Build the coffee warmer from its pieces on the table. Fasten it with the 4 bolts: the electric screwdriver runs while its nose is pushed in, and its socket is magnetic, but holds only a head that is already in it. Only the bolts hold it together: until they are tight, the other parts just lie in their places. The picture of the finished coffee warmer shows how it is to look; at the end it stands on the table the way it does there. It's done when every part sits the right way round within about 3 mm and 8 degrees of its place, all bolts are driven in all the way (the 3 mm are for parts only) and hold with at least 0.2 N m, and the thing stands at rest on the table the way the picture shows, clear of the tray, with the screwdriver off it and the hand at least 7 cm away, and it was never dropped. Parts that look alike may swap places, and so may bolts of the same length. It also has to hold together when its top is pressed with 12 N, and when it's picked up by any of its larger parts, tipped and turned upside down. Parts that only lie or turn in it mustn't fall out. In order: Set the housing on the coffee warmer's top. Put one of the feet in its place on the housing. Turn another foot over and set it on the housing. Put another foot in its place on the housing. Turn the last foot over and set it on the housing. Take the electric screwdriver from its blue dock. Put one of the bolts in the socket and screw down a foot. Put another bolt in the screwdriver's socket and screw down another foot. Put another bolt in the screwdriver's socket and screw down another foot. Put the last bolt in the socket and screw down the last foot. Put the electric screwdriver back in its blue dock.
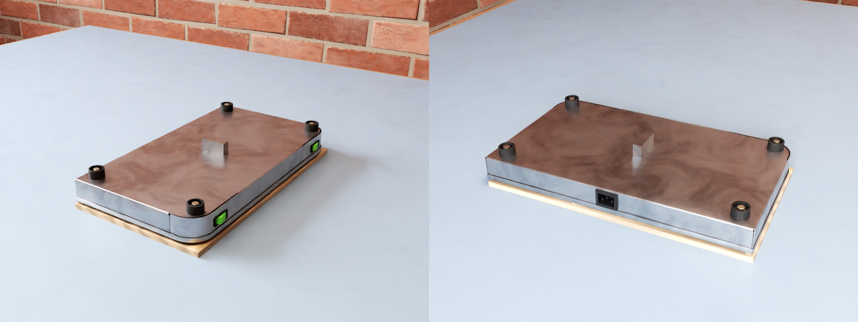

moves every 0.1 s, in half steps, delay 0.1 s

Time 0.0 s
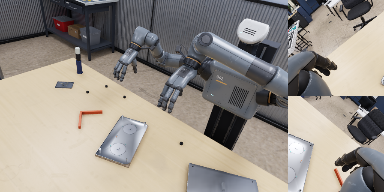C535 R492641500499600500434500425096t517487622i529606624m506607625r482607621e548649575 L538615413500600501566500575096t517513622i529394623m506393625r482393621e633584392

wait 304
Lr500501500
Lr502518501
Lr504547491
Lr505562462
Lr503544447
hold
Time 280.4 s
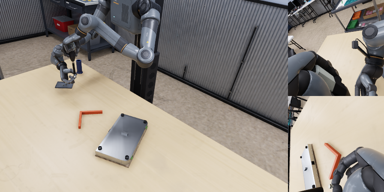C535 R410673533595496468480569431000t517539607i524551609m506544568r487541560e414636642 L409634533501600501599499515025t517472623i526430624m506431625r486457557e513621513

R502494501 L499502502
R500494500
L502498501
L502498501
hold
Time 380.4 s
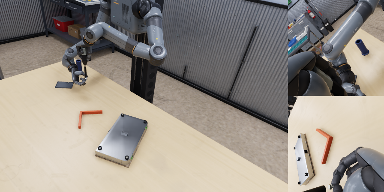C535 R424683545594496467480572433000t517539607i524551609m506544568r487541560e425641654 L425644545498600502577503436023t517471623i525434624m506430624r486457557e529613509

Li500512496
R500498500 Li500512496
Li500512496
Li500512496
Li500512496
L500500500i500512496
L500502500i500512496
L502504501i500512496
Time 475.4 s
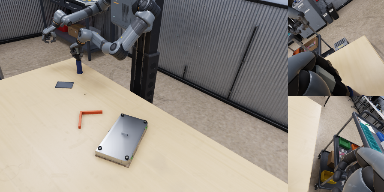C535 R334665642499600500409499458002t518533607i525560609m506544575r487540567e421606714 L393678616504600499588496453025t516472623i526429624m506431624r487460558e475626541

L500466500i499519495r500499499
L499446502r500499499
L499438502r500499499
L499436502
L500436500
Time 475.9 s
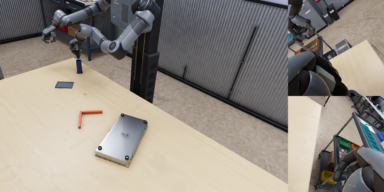C535 R333665642499600500409499458002t518533607i525560609m506544575r487540567e421606714 L392670616504600499588496453025t516472623i526429625m506431624r487458557e473624539

L498432499
L499432502
L499432502
L500438500
L500454500
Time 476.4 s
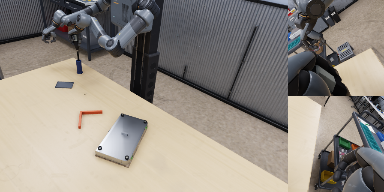C535 R333665642499600500409499458002t518533607i525560609m506544575r487540567e421606714 L392651617504600499588496453025t516472623i526430625m506431624r486458556e469620538

L500470500
L500484500
hold
hold
hold
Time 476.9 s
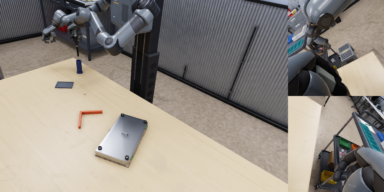C535 R333665642499600500409499458002t518533607i525560609m506544575r487540567e421606714 L392644616504600499588496452025t516472623i526430625m506431624r486458556e467618538

hold
Lt506465485
hold
hold
hold
hold
hold
hold
hold
hold
hold
hold
Lm500517494
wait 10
Lt506465485
hold
hold
hold
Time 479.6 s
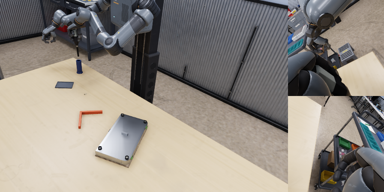C535 R333665642499600500409499458002t518533607i525560609m506544575r487540567e421606714 L392644617504600499588496452025t517472623i526429625m506432625r486458556e467618538

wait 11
Lm500516493
hold
hold
hold
hold
hold
hold
hold
hold
hold
hold
R499500494 L501498496 B500500508
R499500477500496500500 L500498486500496500500 B500500522
R497498449500490500500 L503498468500490500500 B500500540
R498498426500488500500 L507498451500488500500i499519494e520500472 B500500554
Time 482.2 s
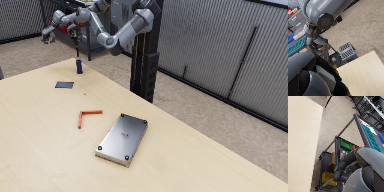C535 R333665639499600500410499457002t518533607i525560609m506544575r487540567e418607711 L392644615504600498589496454025t517472623i526429625m506432624r486458556e470618537

R502498421502488501500 L511498446500488500500 B500500564
R505498433502490501500 L512498455500488500500 B500500569
R508496454500492500500 L511496474500492500500 B500500571
R508498479 L507496490500496500500 B500500568
R503500502 L500496503500500500500 B500500560
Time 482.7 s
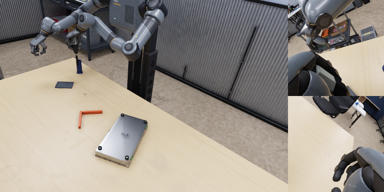C535 R337665581499600500430499428002t518533607i525560609m506544575r487540567e393611681 L401645579504600500599496487025t517472623i526430624m506432624r486458556e497619528

R493500524498502499500 L494498515500504500500t505465485 B500500548
R485500543500508500500 L486498527500508500500 B500500534
R479500561499512502500 L479498537498510499500 B500500517
R474498572499512502500 L475496543500512500500
R475500570498512499500 L477496543499512502500
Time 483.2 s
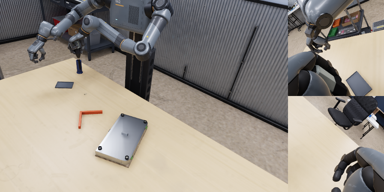C535 R344665562499600500440499420002t518533607i525560609m506544575r487540567e387609668 L408645567505600501600495500025t517472623i526430624m506432624r486458556e509618531

R483500549500508500500 L485498531499510502500
R493500524500504500500 L495498514
R499498504 L500498500
hold
hold
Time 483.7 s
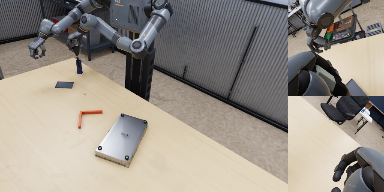C535 R339665575499600499434499425002t518533607i525560609m506544575r487540567e391607676 L403644575504600500600496492025t517472623i526430624m506432624r486458556e504617533

hold
Lm500516494
hold
hold
hold
